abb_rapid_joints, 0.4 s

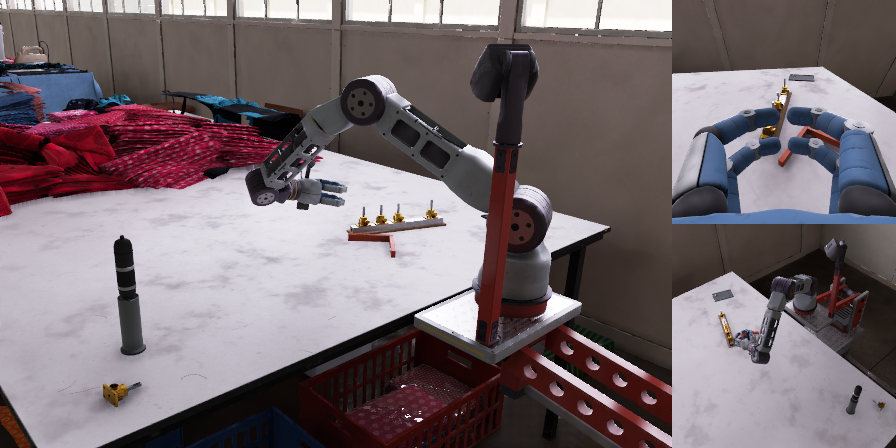R joints -24 52 84 -57 103 -128, 868 24 150, -15 -97 -21, -99 15 2, 6, tips 18 -11 130, 18 11 131, -18 11 130, -18 -11 130. Torso joints 297. Base. Camera -366 1140 635, 71 -63 -33, -66 -75 2
MoveAbsJ [-24.1,52.2,84.0,-56.8,102.8,-127.9], vmax, fine, tool0;
g_MoveTo 6.3;
Set_thumb [18.4,-11.4,130.2];
Set_index [18.4,10.9,130.7];
Set_middle [-18.4,11.5,130.5];
Set_ring [-18.4,-11.5,130.4];
Set_torso [296.9];
Set_base [0.0,0.0,0.0];

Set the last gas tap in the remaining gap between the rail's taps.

MoveAbsJ [-24.1,52.2,84.0,-56.8,102.7,-127.9], vmax, fine, tool0;
g_MoveTo 6.1;
Set_thumb [18.4,-11.5,130.2];
Set_index [18.4,11.2,130.8];
Set_middle [-18.4,11.4,130.1];
Set_ring [-18.4,-11.6,130.3];
Set_base [0.9,110.4,-0.1];
